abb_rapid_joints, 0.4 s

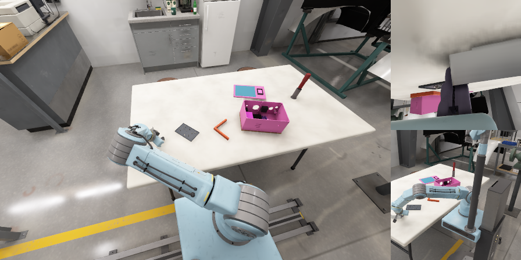R joints -55 76 -37 79 -1 42 82, 605 252 784, 26 -44 -86, 86 51 0, 0. Torso joints 583. Base. Camera 14 165 1564, 61 -16 -78, -25 -97 0
MoveAbsJ [-54.7,75.8,-37.0,78.8,-1.4,42.2,82.4], vmax, fine, tool0;
g_MoveTo 0.5;
Set_torso [582.6];
Set_base [0.0,0.0,0.0];

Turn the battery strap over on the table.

MoveAbsJ [-54.2,73.8,-36.3,80.0,-1.2,41.9,81.4], vmax, fine, tool0;
g_MoveTo 0.0;
Set_base [0.0,-0.2,0.0];
